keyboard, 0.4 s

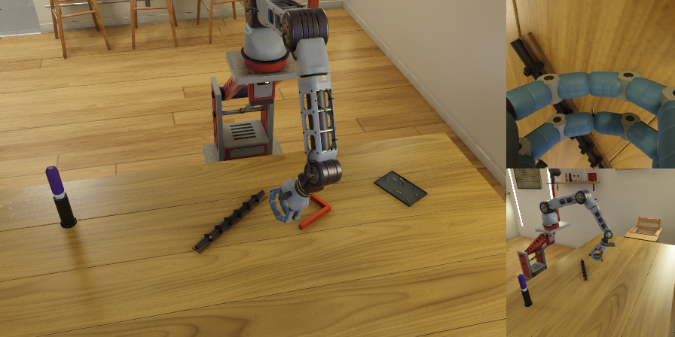R 83 1077 1085, -43 85 29, 39 47 -79, 0, tips 18 -6 129, 18 4 129, -18 9 130, -18 -5 130. Base. Camera 1125, 0 64 76, 100 -1 0

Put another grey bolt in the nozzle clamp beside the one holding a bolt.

> a10 s6 k2 e5
